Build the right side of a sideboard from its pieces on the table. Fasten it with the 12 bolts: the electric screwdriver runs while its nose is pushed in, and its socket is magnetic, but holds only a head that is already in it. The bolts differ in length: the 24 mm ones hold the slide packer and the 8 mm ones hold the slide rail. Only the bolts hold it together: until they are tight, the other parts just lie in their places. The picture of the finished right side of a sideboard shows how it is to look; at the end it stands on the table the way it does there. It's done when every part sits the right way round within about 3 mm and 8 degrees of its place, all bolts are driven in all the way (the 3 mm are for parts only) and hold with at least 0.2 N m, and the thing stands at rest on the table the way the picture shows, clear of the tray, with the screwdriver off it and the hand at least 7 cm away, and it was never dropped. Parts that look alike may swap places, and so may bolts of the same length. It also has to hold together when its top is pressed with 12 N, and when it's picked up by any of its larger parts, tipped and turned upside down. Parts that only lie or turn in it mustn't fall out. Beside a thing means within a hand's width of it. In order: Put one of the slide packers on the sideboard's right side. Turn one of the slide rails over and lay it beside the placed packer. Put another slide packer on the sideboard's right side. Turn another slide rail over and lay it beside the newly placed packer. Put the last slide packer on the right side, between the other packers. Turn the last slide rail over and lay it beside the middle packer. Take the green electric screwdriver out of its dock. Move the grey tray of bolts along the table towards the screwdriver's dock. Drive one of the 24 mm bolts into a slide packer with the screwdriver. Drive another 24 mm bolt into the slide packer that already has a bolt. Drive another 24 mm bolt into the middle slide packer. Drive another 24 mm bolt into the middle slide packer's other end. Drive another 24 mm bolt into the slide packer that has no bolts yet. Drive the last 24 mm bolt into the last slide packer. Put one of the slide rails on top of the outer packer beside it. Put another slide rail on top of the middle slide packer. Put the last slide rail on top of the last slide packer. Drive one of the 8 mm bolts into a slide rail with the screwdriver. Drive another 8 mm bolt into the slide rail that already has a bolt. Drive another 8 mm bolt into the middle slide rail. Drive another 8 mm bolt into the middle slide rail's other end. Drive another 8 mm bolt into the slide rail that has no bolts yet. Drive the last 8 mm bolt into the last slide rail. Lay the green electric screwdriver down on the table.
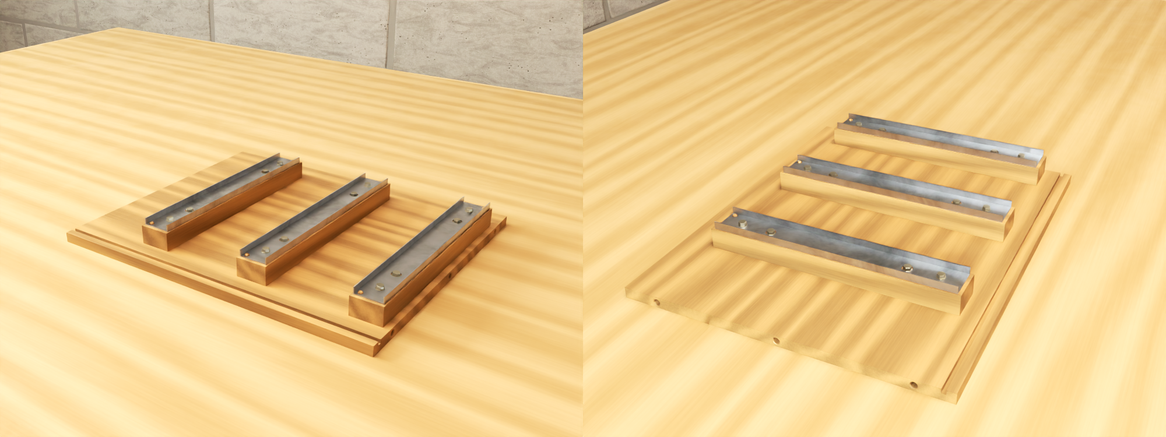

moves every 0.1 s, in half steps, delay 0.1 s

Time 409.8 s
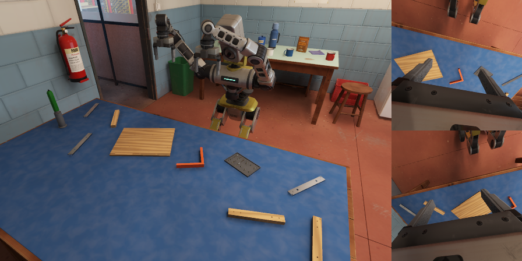C533 R452597589500600499588499453110e461576652 L513598532501600500588499453110e576576539

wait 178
R499500502
R496502505497504500500
R492504506493506499500
R491504508490508499500
R488506508490510499500e499512526
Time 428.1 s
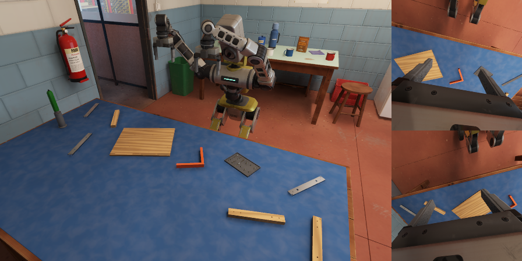C533 R452597590501600497587498451110e461577654 L513598532500600500588499453110e576576539

R487508510487510500500
R485510511486512498500e496522533
R484514510481514497500
R485516508480514496500e493534539
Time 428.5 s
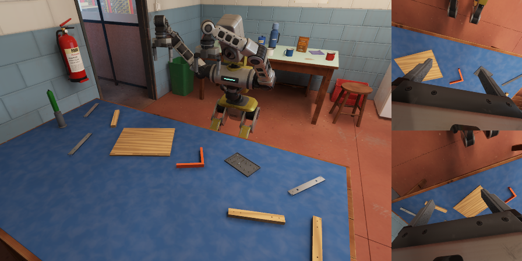C533 R449599592501599487583492445110e460581660 L513598532500600500588499453110e576576539

R485518508480514496500
R486520504478514495500e490542536
R488522498475514492500
R494522492474514491500e486554532
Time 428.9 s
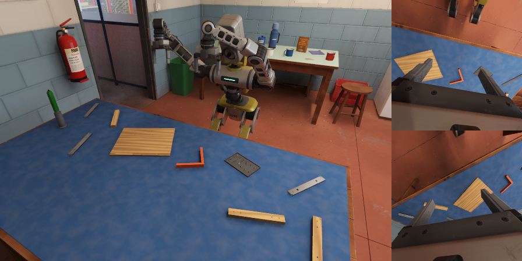C533 R445603593502596471576480438110e457589668 L513598532500600500588499453110e576576539

R497522485472512489500e485556527
R503522479471508488500e482562518
R508522472472506487500
R513520466475506484500e476566500
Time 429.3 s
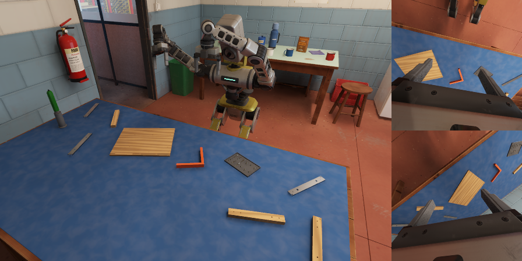C533 R445608590506587451568460438110e454603674 L513598532500600500588499453110e576576539

R516520463478506479500e477562493
R516522463481504476500
R515524460488504471500e472558474
R517528459495504469500e473546467
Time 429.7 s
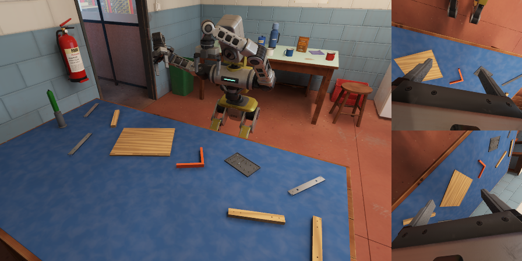C533 R448612582517575437558440444110e448617672 L513598532501600500588499453110e576576540

R515532460503504469500e474540460
R515532460510502469500e473532451
R518534457516500472500e476524445 Le503496497
R522534456518500476500e479514445
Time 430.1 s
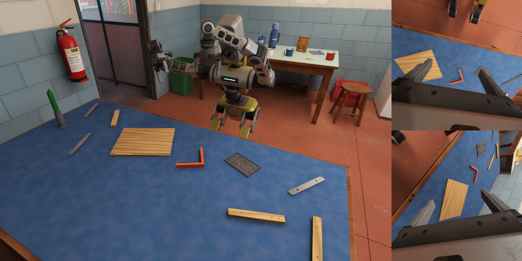C533 R452619573533571437540430442110e442626663 L513597532501600499588499453110e576575539

R532530451522498477500e477508431
R535528453526498482500e482494435 Le499502502
R534528460526500488500e487488441
R534520460526500494500e488480437 Le495508506
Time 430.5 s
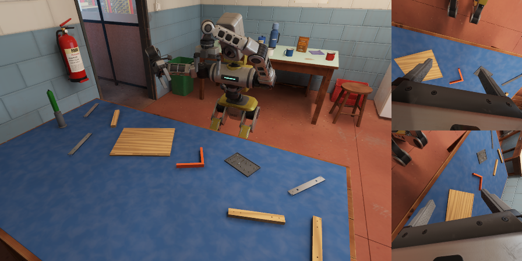C533 R458627563545574451530435430110e437628646 L513598532501600500588499453110e577576539

R534520463527500499500e492470441
R529520469527502505500e497468445 Le497504503
R526518472528506508500e502460452
R519514477526508509500e505458454
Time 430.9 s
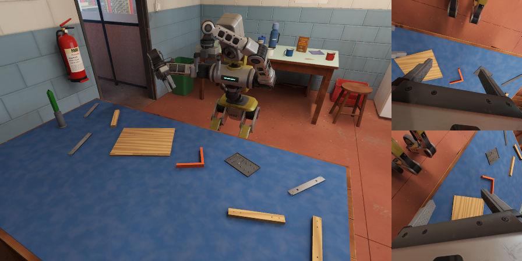C533 R465631556545582465529450419110e436622637 L513597532500600500588499453110e576575539

R516510482525508511500e508454460
R510512485524510515500e510452464
R505508488521512518500e513454469
R499504492518514518500e515452476
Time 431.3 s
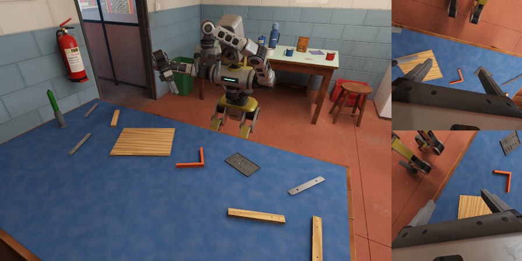C533 R468633551535591480527470409110e438613627 L513598532501600500588499453110e576576539

R494502495518514518500e517454480
R490500497516514519500e517456483
R487498500513514519500e516460487
R486496501511516518500e516462490
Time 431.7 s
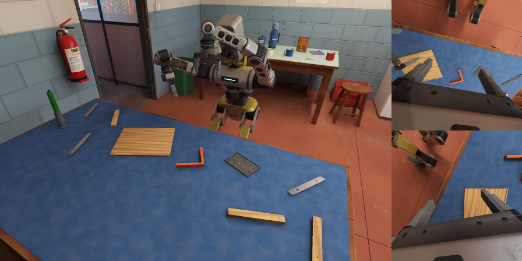C533 R467634550520597490520486403110e442602623 L513598532501600500588499453110e576576539

R486494501510514516500e518466491
R487494502508512515500
R487492502508512512500e514474496
R489494504505510510500
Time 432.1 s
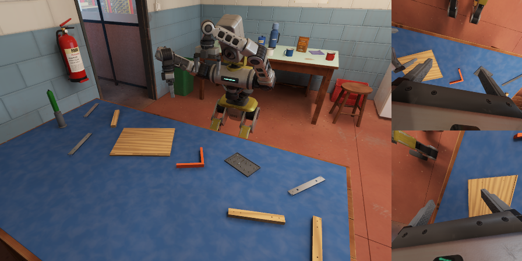C533 R464633550507600496510496401110e445595621 L513598532501600500588499453110e576576539

R492494503503508508500e510482501
R493496502503506505500
R496496502502502504500
R497500500
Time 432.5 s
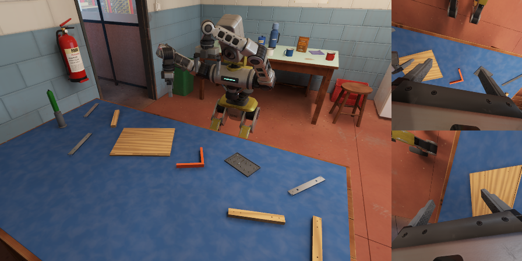C533 R462632551501600500504500400110e447591620 L513598532501600500588499453110e576576539

hold
hold
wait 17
B498500503
R506500492500498500500 L507500495500498500500 B491500514
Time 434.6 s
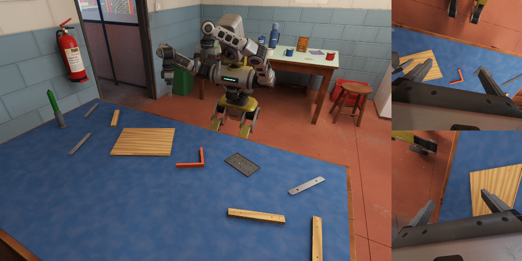C533 R462632551500600500504500400110e447591620 L513598532501600500588499453110e576576539

R517498477500494500500 L520500488500494500500 B480499531
R531498463500490500500 L537498481500490500500 B469499547
R538498459500488500500 L544498482500488500500 B462498558
R534500466500490500500e524488465 L540498487500488500500 B460498562
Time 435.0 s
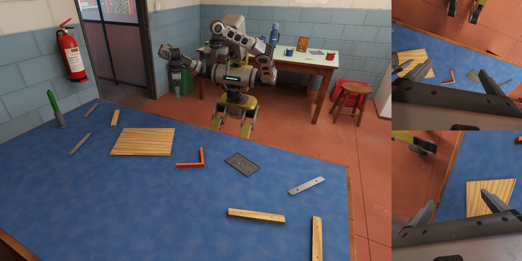C533 R475632545500600500517500401110e453590612 L528598533501600500594499465110e590576546

R523500480500492500500 L525498492500492500500 B462498559
R504500495497498500500 L504500498500498500500 B467499550
R484502510498504499500 L485500503500504500500 B476499536
R465502523500508500500 L465502507500510500500 B488499519
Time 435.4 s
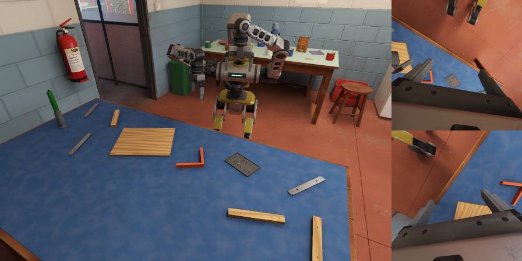C533 R503631542500600500540500408110e467589604 L558597543500600500599500489110e617576569

R455502528500512500500 L455502506500512500500 B501499510
R466502521500510500500 L465502504501508498500 B512500516
R495500503500502500500 L494502498501500498500 B523501532
R524500481502494501500 L525502492500494500500 B532502548
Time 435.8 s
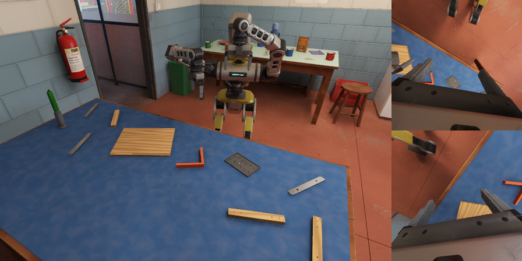C533 R500632544500600499538499407110e463590605 L554597544501600500599499486110e612576570

R539502470503488500500 L539502488499490502500 B538502560
R539502476500488500500 L536500494500490500500 B542503566
R529500485500492500500 L526498501500492500500 B543503567
R515500492 L514500502 B541502564
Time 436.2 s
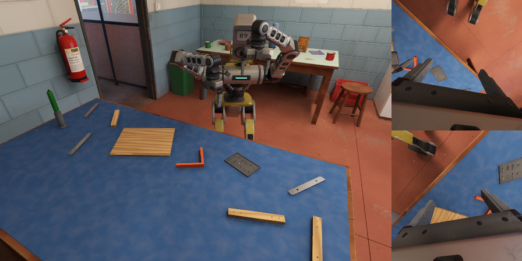C533 R523632513500600500558500419110e475590566 L576598525501600500600499509110e629576561

R500500500 L500500500 B535502556
R485498508498504499500 L486498501500504500500 B528502545
R471498512498508499500 L474498499500508500500e474496499 B519501531
R457498513500510500500 L465500494500510500500 B509500514
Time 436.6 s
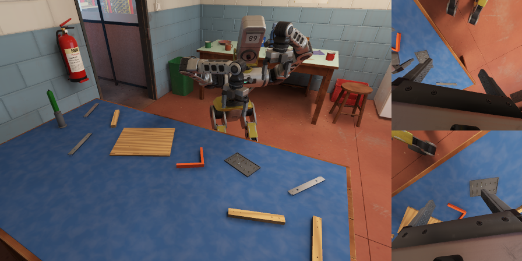C533 R547632489501600500572500431110e490590531 L597598511500600500596500527110e641575556

R445500516500512500500e457502526 L454500495500512500500 B504500498
R442500519498514499500 L450498497500514500500 B508500484
R446500517500514500500 L454500492500514500500 B517499472
R451502514502512501500 L458504491500512500500 B526499460
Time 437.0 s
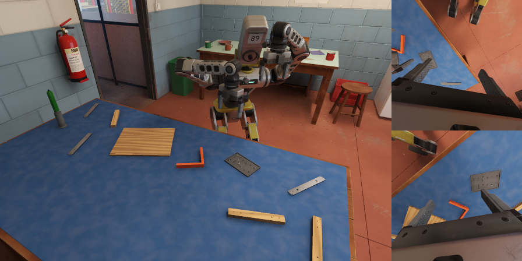C533 R537631490501600499566499424110e481591535 L588597507500600500598500519110e633576551

R457502516500512500500 L463502494498510499500e455500506 B533499450
R465500520500510500500 L467500501498510499500 B538498441
R469500518502508501500 L471500504500510500500e464498511 B542497434
R474500515502506501500 L475500502500508500500 B545497429
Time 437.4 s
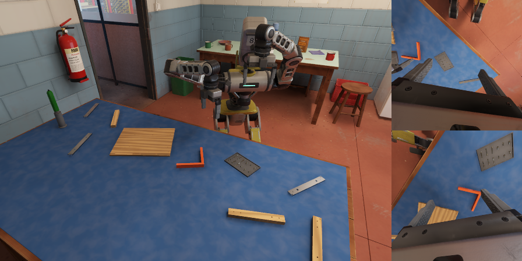C533 R512631488501600499546499411110e467594542 L567598493501600500600499496110e616576532

R483500514500506500500 L482500503500506500500 B547497426
R490500512 L489500504 B547497425
R492500506500502500500 L493500502e492496509 B547497426
B545497429
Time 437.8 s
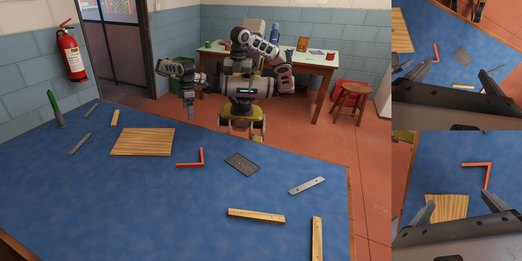C533 R482632489500600500518499402110e452596554 L535598477501600500594499466110e590577501

R503500497 L501500498 B541497434
R508500491500498500500 L508500497500498500500 B536498441
R513498482500494500500 L515498492500494500500e518498482 B531498451
R516498475500492500500 L520498488500492500500 B525499461
